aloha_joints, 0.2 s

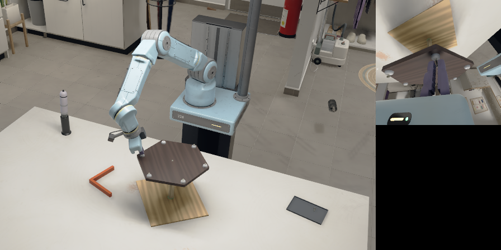R joints 19 50 17 79 -21 79 -148, 620 -45 226, -22 26 -94, -87 -49 7, 6. Torso joints 589. Base. Camera 1850 564 1266, -79 -27 -56, -36 93 6
[0.323, 0.877, 0.293, 1.380, -0.372, 1.375, -2.577, 0.08, 0.589, 0.000, 0.000, 0.000]

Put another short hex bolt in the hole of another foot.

[0.367, 0.947, 0.333, 1.283, -0.376, 1.546, -2.686, 0.00, 0.589, 0.000, 0.000, 0.000]
